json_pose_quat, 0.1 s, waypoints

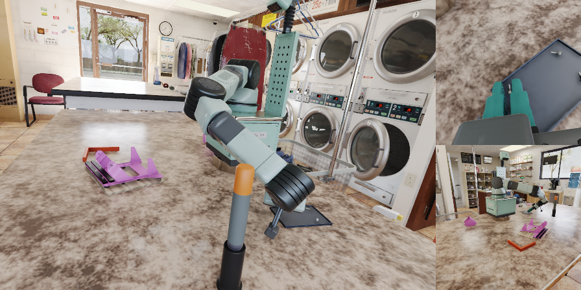R 55 375 39, -54 -60 -59, -74 67 -1, 11. Camera 500 835 371, -42 -86 -28, -91 41 10
{"arm": {"position": [0.055, 0.375, 0.039], "rotation": [0.413, 0.362, -0.814, 0.187], "gripper": 0.011}}

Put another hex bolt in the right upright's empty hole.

{"arm": {"position": [0.049, 0.370, 0.026], "rotation": [0.416, 0.357, -0.815, 0.187]}}
